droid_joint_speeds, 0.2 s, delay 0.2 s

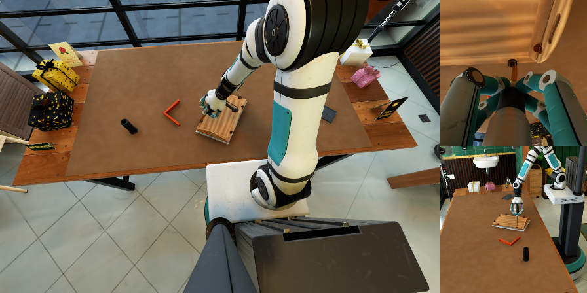R joints -12 22 127 53 29 -133, 487 195 141, 11 42 -90, -17 90 40, 20, tips 0 -22 144, 17 -6 141, 9 12 140, -11 13 142, -19 -7 143. Torso joints 675. Base. Camera -1 182 836, 38 -4 -92, -10 -100 0

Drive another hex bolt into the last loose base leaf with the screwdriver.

[0.04, -0.02, 0.00, -0.06, 0.05, 0.09, 0.97, 0.000, 0.000, 0.000, 0.000, 0.000, 0.000, 0.000, 0.000, 0.000, 0.000, 0.000, 0.000, 0.000, 0.000, 0.000, 0.000, 0.000, 0.000, 0.00]
